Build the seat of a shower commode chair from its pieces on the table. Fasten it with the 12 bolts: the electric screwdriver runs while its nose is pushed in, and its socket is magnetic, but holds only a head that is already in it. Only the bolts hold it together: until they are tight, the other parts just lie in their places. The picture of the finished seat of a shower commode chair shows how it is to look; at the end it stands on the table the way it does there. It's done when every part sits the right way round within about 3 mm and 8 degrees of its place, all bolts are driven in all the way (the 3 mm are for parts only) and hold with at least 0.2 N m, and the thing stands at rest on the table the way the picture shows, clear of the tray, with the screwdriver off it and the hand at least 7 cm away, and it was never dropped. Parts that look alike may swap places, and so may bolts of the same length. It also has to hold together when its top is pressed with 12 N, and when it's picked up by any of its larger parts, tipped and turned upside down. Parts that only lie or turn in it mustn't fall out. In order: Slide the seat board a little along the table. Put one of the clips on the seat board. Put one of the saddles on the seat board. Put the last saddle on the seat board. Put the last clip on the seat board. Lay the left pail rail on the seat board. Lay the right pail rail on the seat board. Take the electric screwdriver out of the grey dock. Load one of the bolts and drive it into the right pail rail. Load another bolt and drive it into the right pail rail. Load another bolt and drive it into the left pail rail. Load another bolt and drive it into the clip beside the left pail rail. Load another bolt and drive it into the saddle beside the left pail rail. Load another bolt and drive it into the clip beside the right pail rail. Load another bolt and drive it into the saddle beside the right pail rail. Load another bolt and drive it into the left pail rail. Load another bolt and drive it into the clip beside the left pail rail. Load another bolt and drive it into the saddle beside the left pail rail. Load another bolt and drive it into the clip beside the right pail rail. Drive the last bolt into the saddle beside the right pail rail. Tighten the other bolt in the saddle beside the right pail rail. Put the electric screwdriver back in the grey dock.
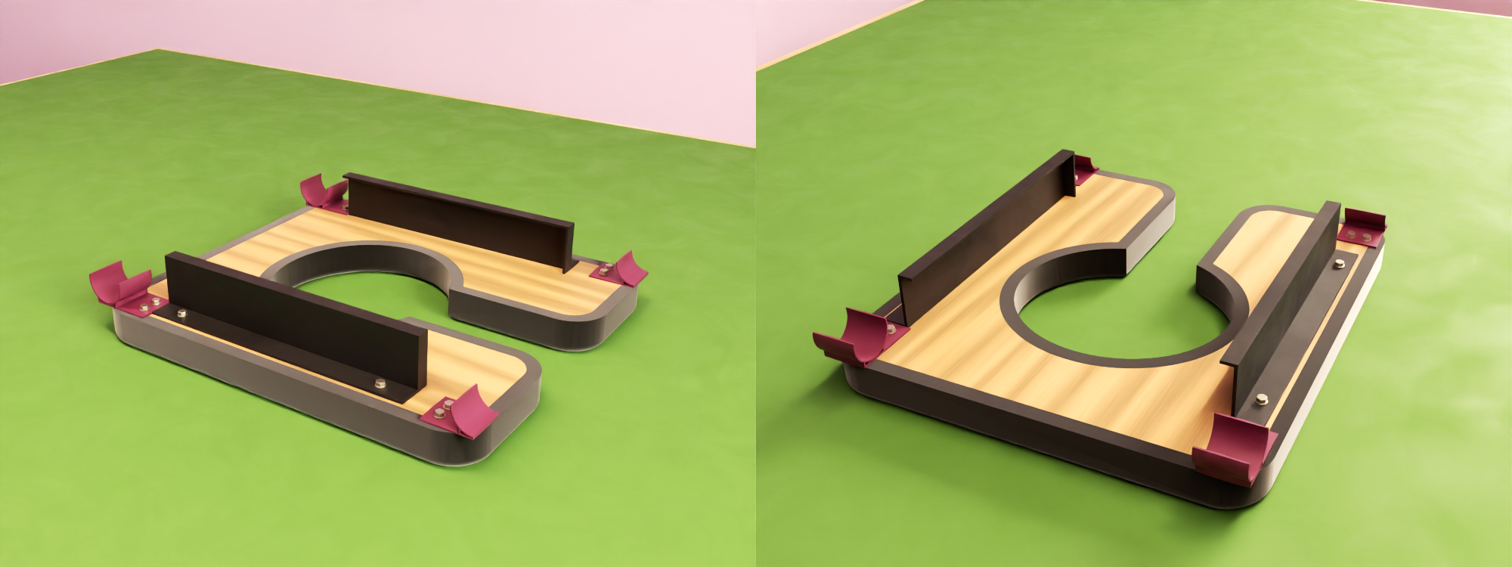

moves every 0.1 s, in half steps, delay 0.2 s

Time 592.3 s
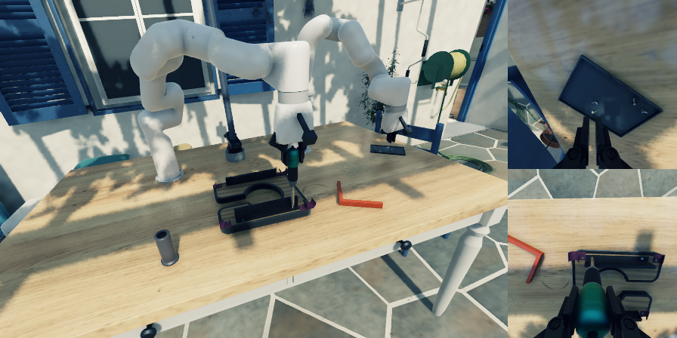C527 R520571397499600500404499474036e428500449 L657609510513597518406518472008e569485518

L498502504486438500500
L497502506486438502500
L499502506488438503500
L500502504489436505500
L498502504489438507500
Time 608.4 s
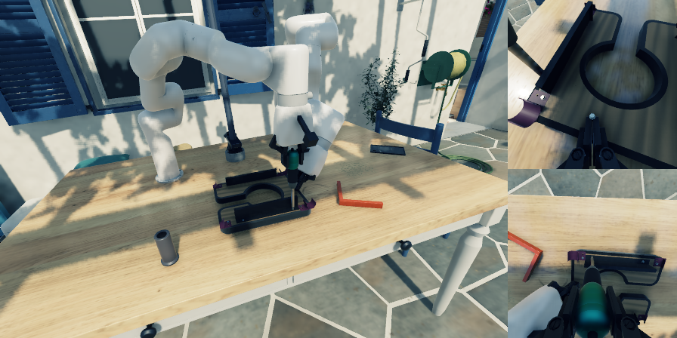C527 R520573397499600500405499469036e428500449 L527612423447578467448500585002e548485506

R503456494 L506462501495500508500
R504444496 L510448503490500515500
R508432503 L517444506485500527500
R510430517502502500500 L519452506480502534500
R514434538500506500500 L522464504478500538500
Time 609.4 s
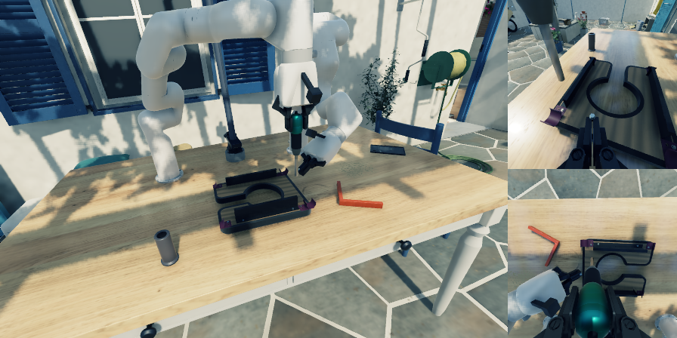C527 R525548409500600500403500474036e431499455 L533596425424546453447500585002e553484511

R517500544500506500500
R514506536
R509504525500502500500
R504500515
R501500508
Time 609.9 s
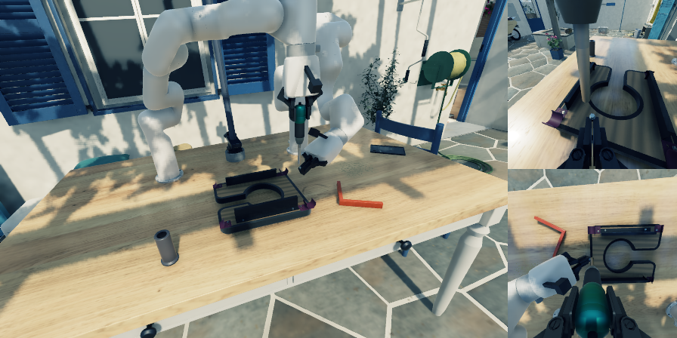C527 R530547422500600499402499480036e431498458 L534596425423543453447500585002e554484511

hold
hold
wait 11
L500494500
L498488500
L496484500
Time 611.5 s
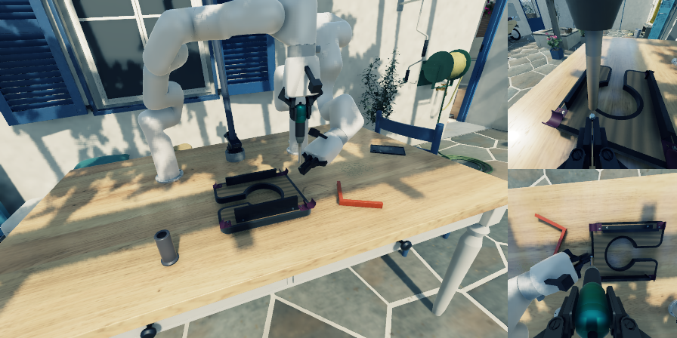C527 R530547423499600500402499480036e431498459 L534595425423543453447500585002e554484511

L496484500
L500486500
L500490500
L500494500
L500494500
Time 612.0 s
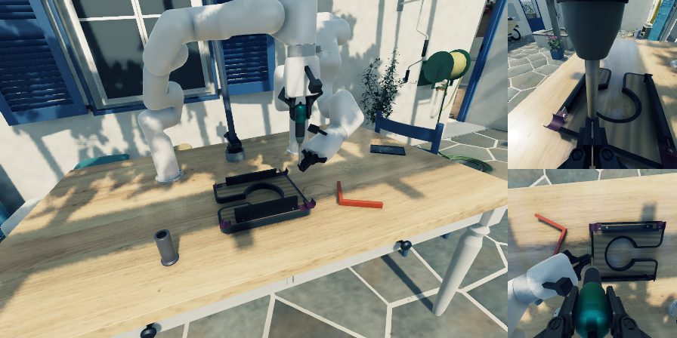C527 R530547423499600500402499480036e431498459 L533592425423543453447500585002e553483515

hold
L500496498
hold
hold
hold
hold
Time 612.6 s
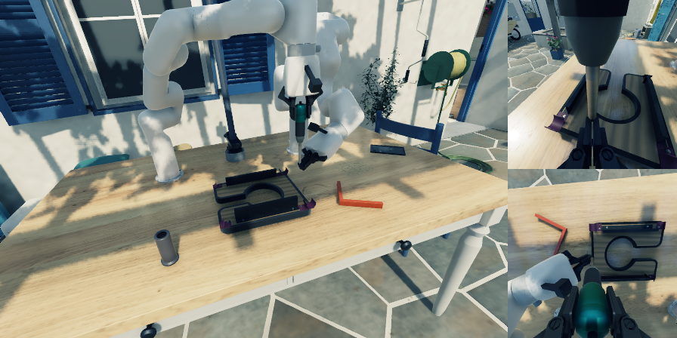C527 R530547423499600499402499480036e431498459 L533591425423544453447500585002e553483516

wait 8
R502502500500498500500
R500502500500480500500
R498500500500456500500
R498500500500446500500
R500500500500444500500
R500500500500446500500
R500500500500448500500
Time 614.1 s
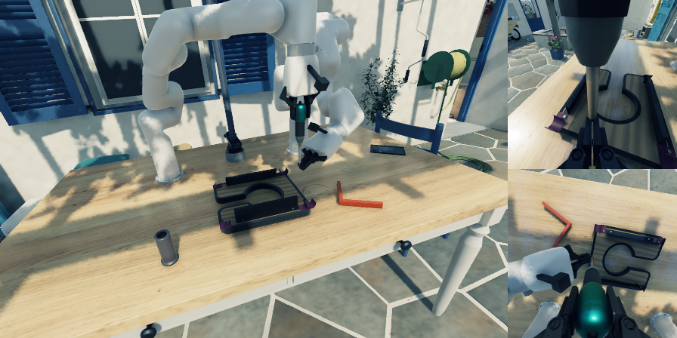C527 R530547423500600499413499450036e431498458 L533591425423544453447500585002e553483515

R500500500500466500500
hold
hold
hold
hold
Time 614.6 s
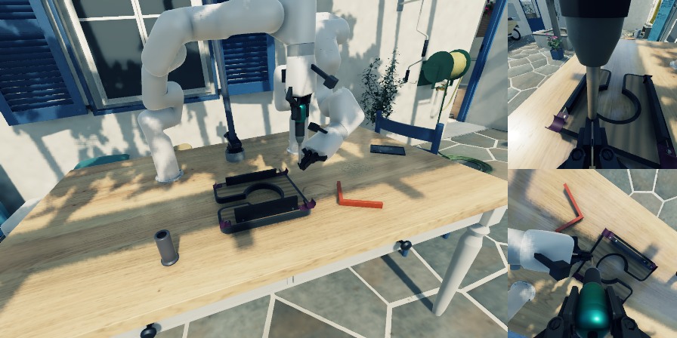C527 R530547423500600499433499426036e430498457 L533591425423544453447500585002e553483516

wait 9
R500500500500492500500
R500500500500472500500
R500500500500454500500
R500500500500446500500
R500500500500444500500
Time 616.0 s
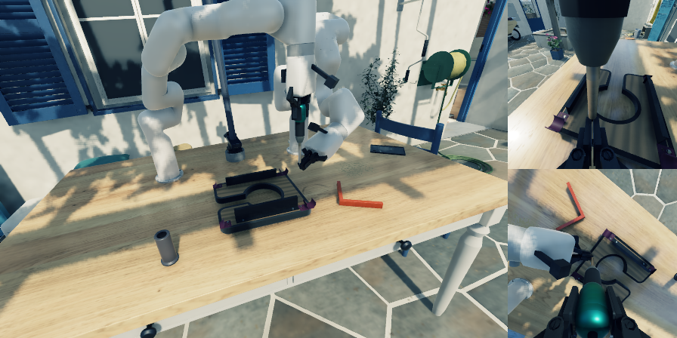C527 R530547423500600499448499415036e430498457 L533591425423544453447500585002e553483516

R498498500500444500500
R498500500500452500500
R500500500500474500500
R500500500500492500500
hold
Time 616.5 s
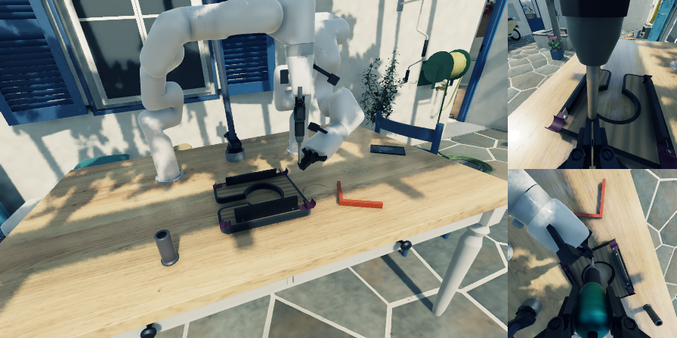C527 R530547423501600499488499401036e429498456 L533591425423544453447500585002e553483516

R500498500
hold
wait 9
R500500500500498500500
R500500500500482500500
R500498500500460500500
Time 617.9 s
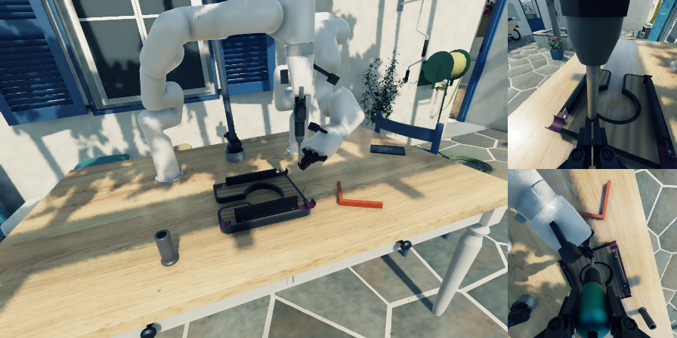C527 R530547423501600499489499401036e429498456 L533591425423543453447500585002e553483516

R500498500500446500500
R500498500500444500500
R498498500500446500500
R498498500500446500500
R500498500500464500500
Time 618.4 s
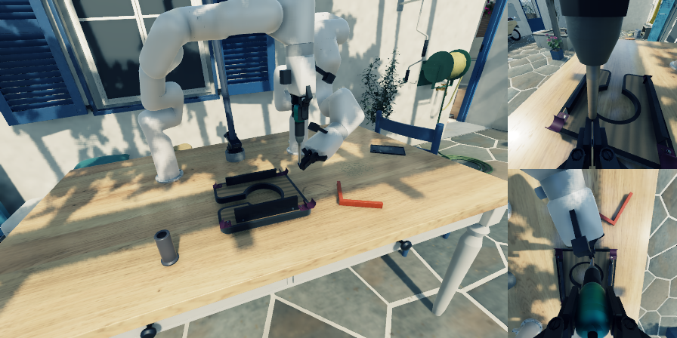C527 R530547423501600499539499408036e428498455 L533591425423543453448500585002e553483516

R500500500500486500500
hold
R500498500500500500500
hold
hold
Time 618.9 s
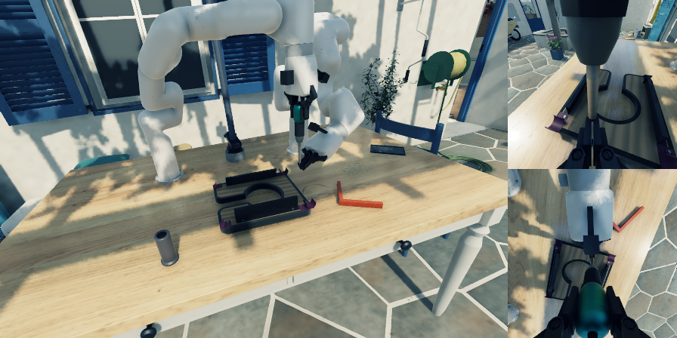C527 R530547423502600499549499413036e428498454 L533591425423543453447500585002e553483516

hold
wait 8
R500498500500508500500
R500500500500530500500
R500500500500548500500
R500500500500556500500
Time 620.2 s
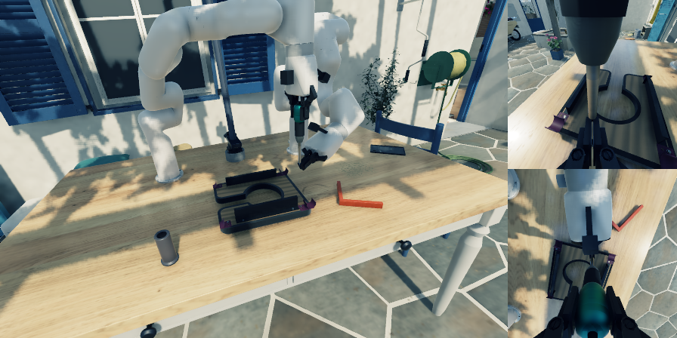C527 R530547423501600499536499407036e428498454 L533591425423543453447500585002e553483516

R502500502500554500500
R502500502500556500500
R502500500500548500500
R500500500500526500500 L500498500
hold
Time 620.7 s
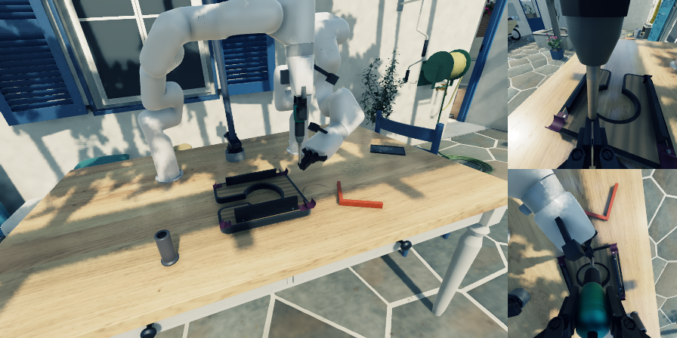C527 R530547423501600499492499400036e429498456 L533591425423544453447500585002e553483516

hold
hold
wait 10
L500502500
L500506500
L500510500
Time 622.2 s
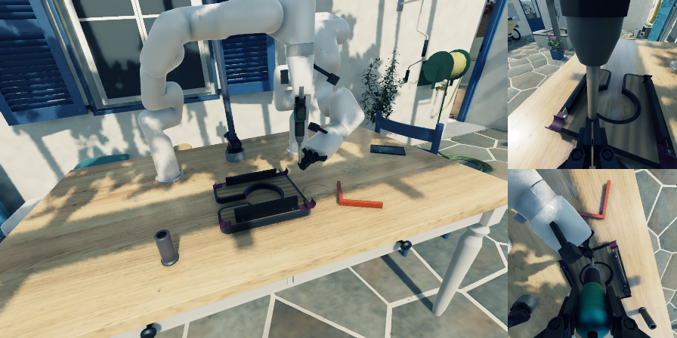C527 R530547423501600499489499401036e429498456 L533591425423543453448500585002e553483515

L502514500
L500516502
L500514502
hold
L500506500
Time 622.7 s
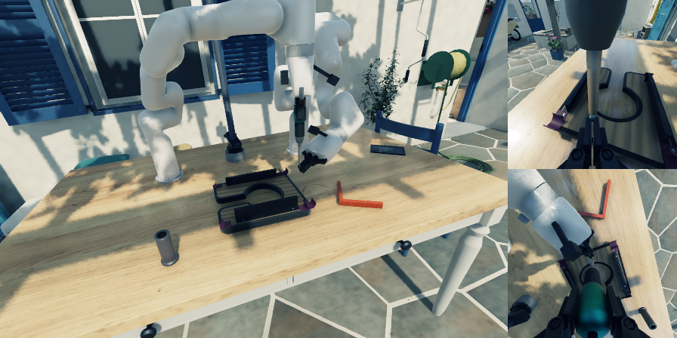C527 R530547423501600499489499401036e429498456 L533595425423543453447500585002e553483512

hold
hold
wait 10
L500498500
L500492500
L500488498
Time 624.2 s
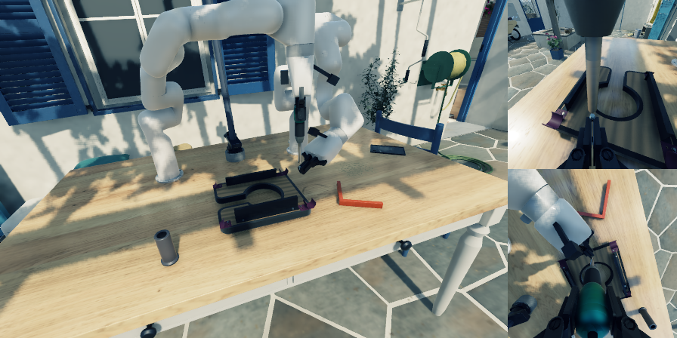C527 R530547423501600499489499401036e429498456 L533595425423543453447500585002e553484511

L500488498
L500488500
L500488502
L500492500
L500494500
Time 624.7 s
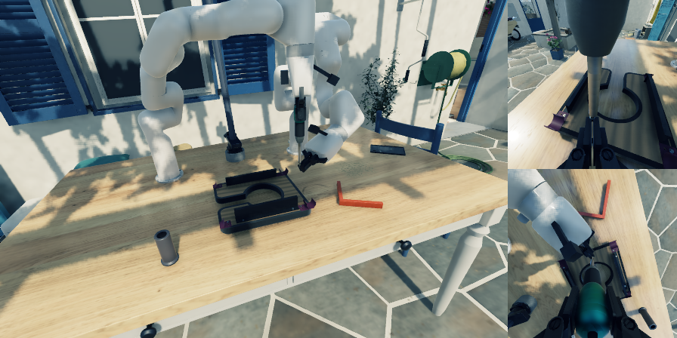C527 R530547423501600499489499401036e429498456 L533592425423543453448500585002e553483515

L500494500
hold
hold
hold
hold
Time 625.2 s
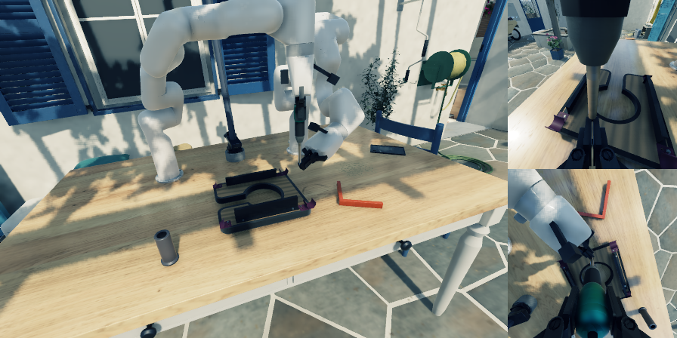C527 R530547423501600499489499401036e429498456 L533591425423544453447500585002e553483516

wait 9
R500500500500502500500
R500500500500520500500
R500500500500542500500
R502500500500554500500
R502500500500556500500 L500498500
R502500500500556500500
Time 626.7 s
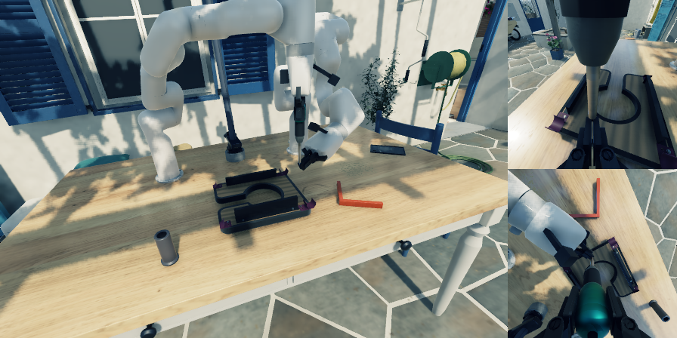C527 R530547423500600499458499409036e430498457 L533591425423544453447500585002e553483516

R502498502500552500500
R502498502500534500500
R500498500500512500500
hold
hold
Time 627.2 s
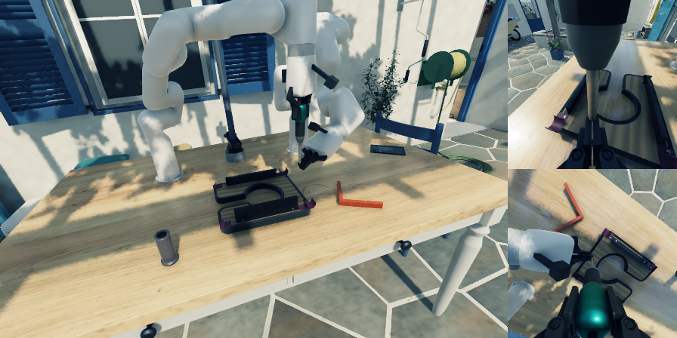C527 R530547423499600499432499426036e431498458 L533591425423543453448500585002e553483516

hold
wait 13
L500500500500500500514
hold
hold
L502500500500500500496
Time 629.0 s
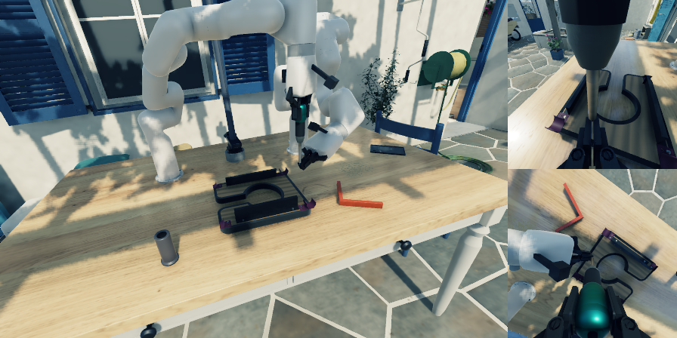C527 R530547423499600499432499426036e431498458 L533591425423543453447500585013e553483516

L506498503
R500498500500502500500 L515494508
R500498498 L527492513502500498500
R499498490500510500500 L548496517505500492500
R496496477500522498500 L566500521507500489500
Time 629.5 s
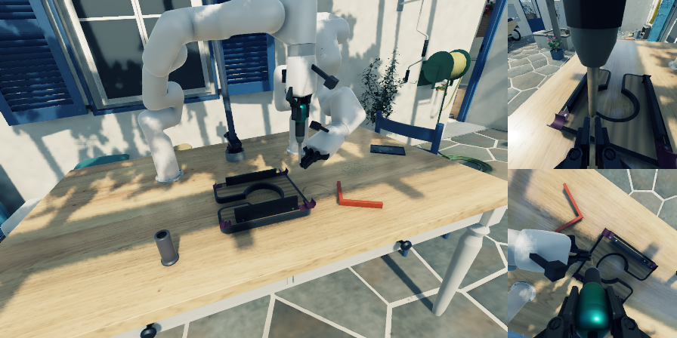C527 R530547423499600499432499427036e431498458 L536590426424544453447500585007e553482518

R496500459500536498500 L586504524510500483500
R496506445500546500500 L592510524512502479500
R495518437502554500500 L598514523513502477500
R496526429502560500500 L602518521515500477500
R496534425500560500500 L604516524515500477500
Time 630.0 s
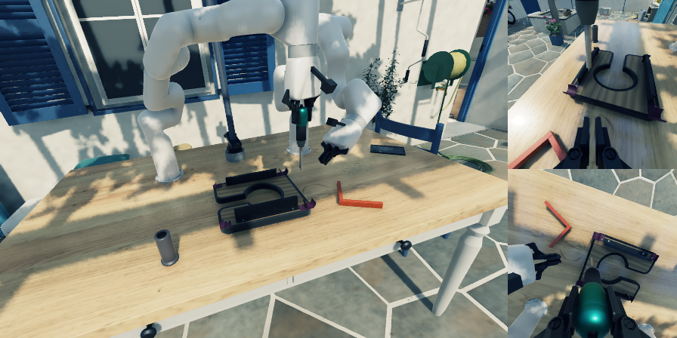C527 R529549412499600500411499455036e434502454 L558591433432559458448501585007e555482521

R496544431500556500500 L602514527515500477500
R496546449500546498500 L599512531512500479500
R496548463500536498500 L595512535512502481500
R496552483500522500500 L594510543512502479500
R496552502500510502500e489492495 L591506548512500479500
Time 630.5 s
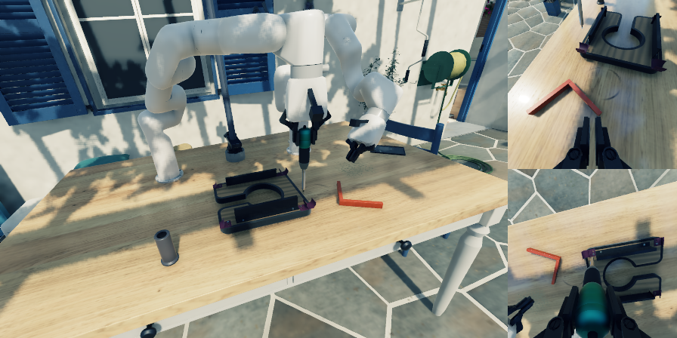C527 R528560396500600501400500501036e436508448 L586595441445576466448501585007e558483518

R497540506 L594506557512500481500
R497528506 L590506560512500481500
R499518508 L584504564512500481500
R500510504 L579500567512500479500
R500504502 L574500575512502479500
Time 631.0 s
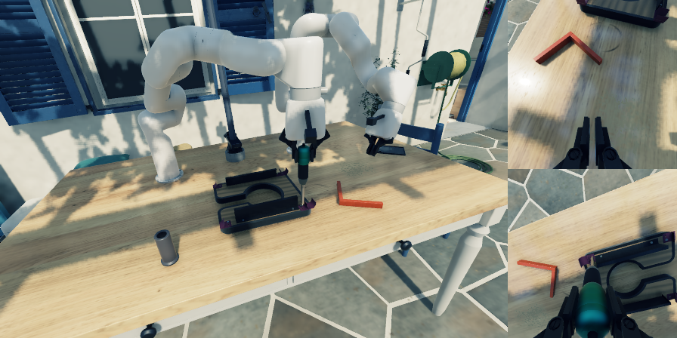C527 R527571397499600500400499505036e434506448 L612597458461589475448501585007e560483519

L570502578514502479500
L568502580514500479500
L567500582515500477500
L567500584515500477500
L565500584515500477500
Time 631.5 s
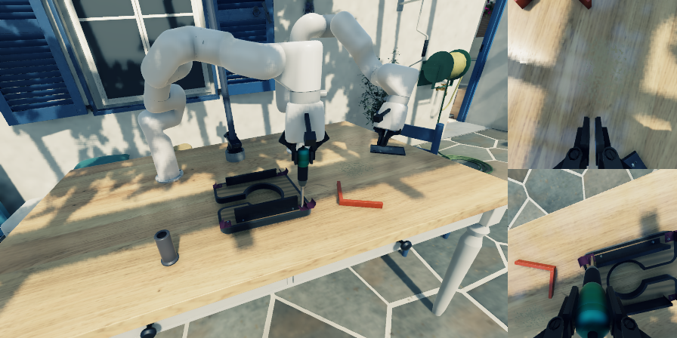C527 R527572397499600501400499505036e434506448 L631597479479597487448501586007e560482523

L563504581515502475500
L564510579515502475500
L562522573515500477500
L565532568515500477500
L559546553512500479500
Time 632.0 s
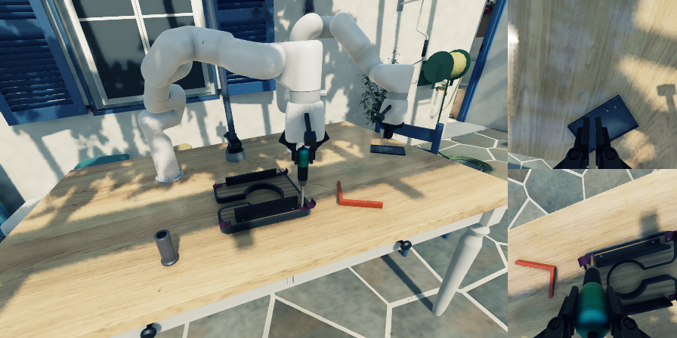C527 R527572397499600500400499505036e434506448 L647599499498600498449500586007e561483524

L554556542510500483500
L541558529507500489500
L530550517505500492500
L517534508503500494500
L506524503
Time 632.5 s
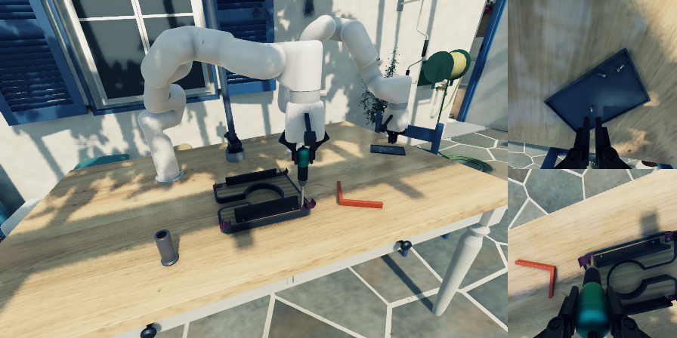C527 R527572397499600500400499505036e434506448 L660613510511599507449499586007e573487513

L502512500
hold
hold
hold
hold
hold
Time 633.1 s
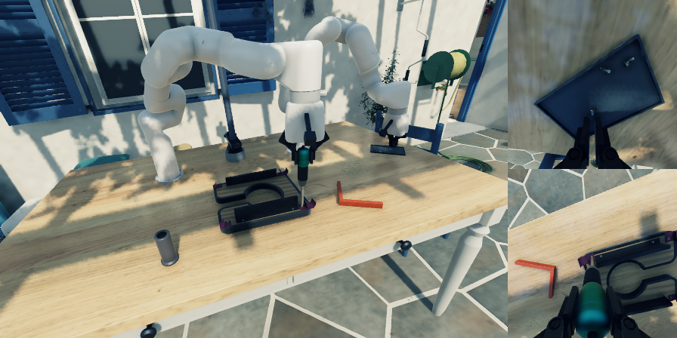C527 R527572397499600501400499505036e434506448 L661615510512599507449500586007e575489511

hold
hold
hold
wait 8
L500502500
R502502498 L502506502500502500500
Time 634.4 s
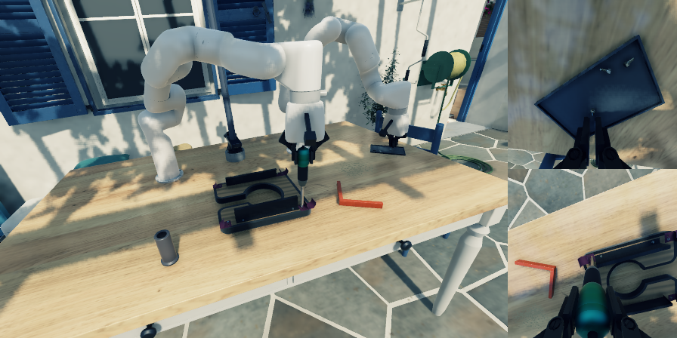C527 R527572397499600501400499505036e434506448 L661615510512599507449500586007e575489511

R502506498 L502510502
R500506498 L502510500
R500502498 L502508500
R500500498 L502506502
R500502500 L500504502
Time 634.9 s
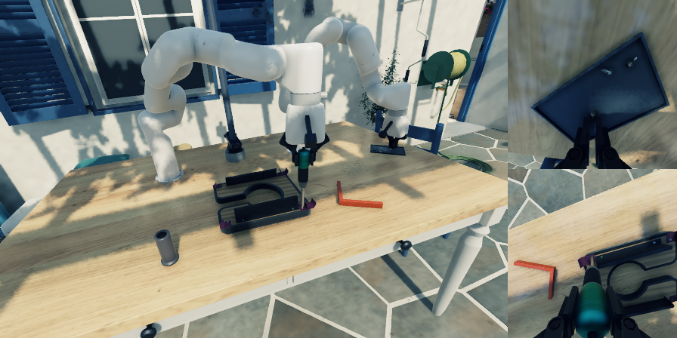C527 R528573396499600500400499505036e435507448 L661618510512599507450500586007e577489510

R500502500 L500504500
R500502500
R500502500 L500502498
R500502502
hold
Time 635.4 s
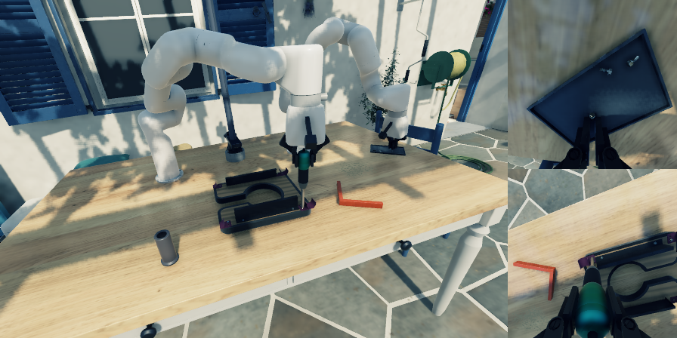C527 R528574396499600501400499505036e435507448 L661618510512599507450500586007e577490510

hold
R500500500
hold
hold
hold
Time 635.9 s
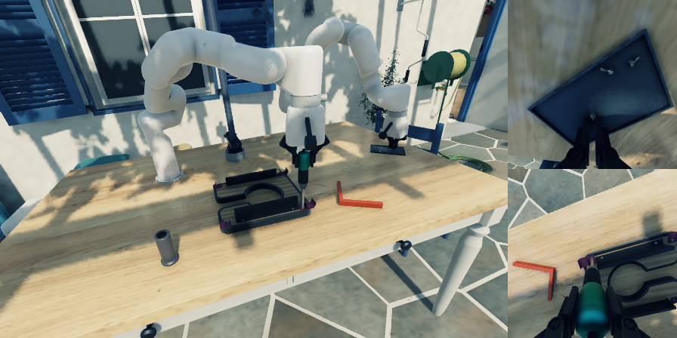C527 R528574396499600501400499505036e435507448 L661618510512599507450500586007e578490510

hold
hold
hold
hold
hold
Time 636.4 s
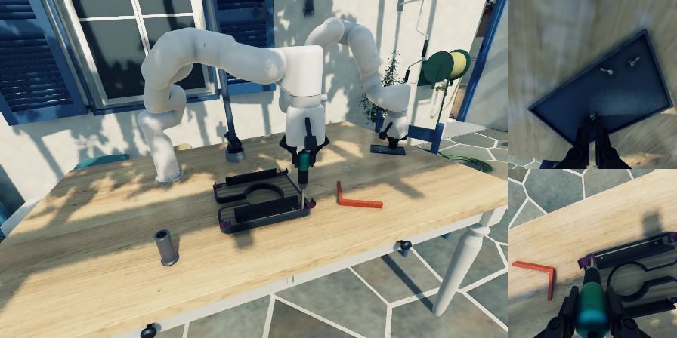C527 R528574396499600501400499505036e435507448 L661618510512599507450500586007e577490510

hold
hold
hold
hold
hold
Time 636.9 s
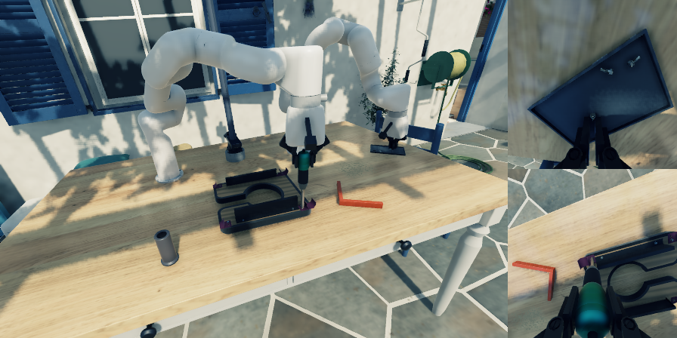C527 R528574396499600501400499505036e435507448 L661618510512599507450500586007e577490510

hold
hold
hold
hold
hold
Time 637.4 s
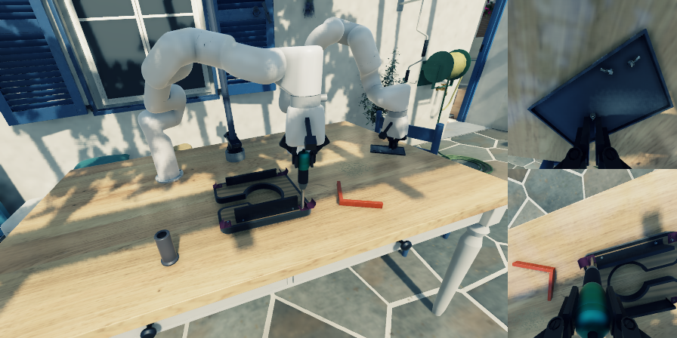C527 R528574396499600501400499505036e435507448 L661618510512599507450500586007e577490510

hold
hold
hold
hold
hold
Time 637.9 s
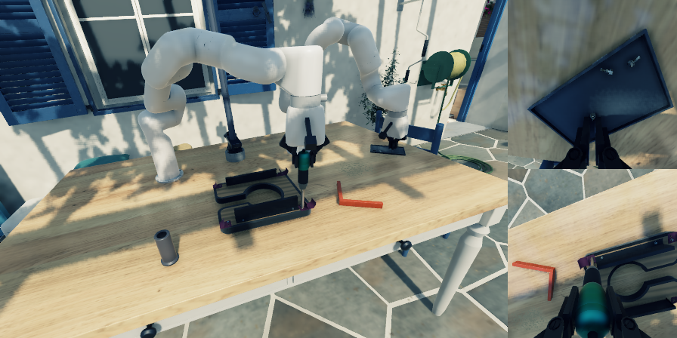C527 R528574396499600501400499505036e435507448 L661618510512599507450500586007e577490510

hold
R500500500 L500502500
hold
R500502500
R500506500
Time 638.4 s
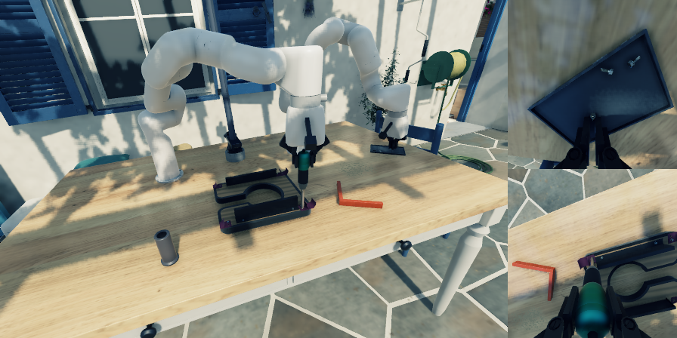C527 R528574396499600501400499505036e435507448 L661618510512599507450500586007e578490510

R498508502 L498502500
R498512502
R498512502 L498502500500502500495
R498514502
L500502500500500500500
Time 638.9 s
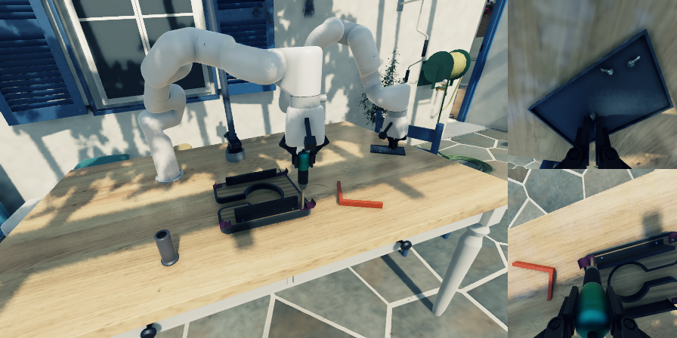C527 R528575397500600500400500505036e434506448 L661618510512599507450500587007e577490510

hold
R498512500
R498514500
hold
R498514502
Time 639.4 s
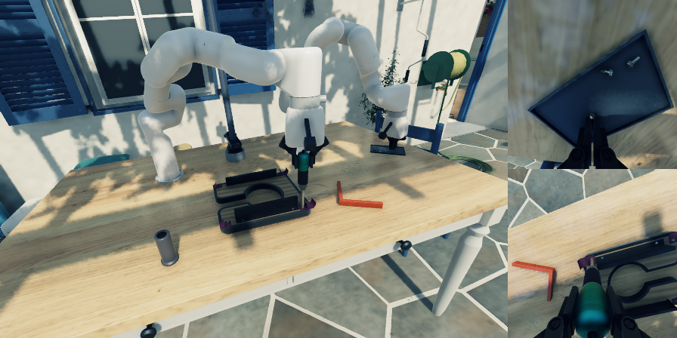C527 R528575397500600500400500505036e434506448 L661618510512599507450500587002e578490510

hold
L500500502
R498514502 L498494500
L496484498
L493468493498500502500
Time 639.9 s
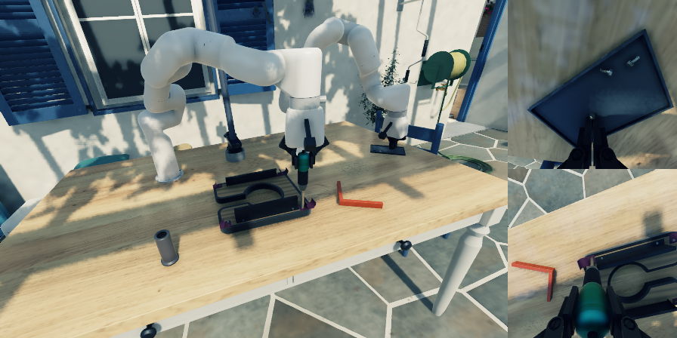C527 R528575397500600500400500505036e434506448 L661618511512599507450500587002e577490510

R498514500 L481450488498500504500
L470436479497500506500
L457428467497500508500
R498514502 L448434462495498509500
L441440447493500511500
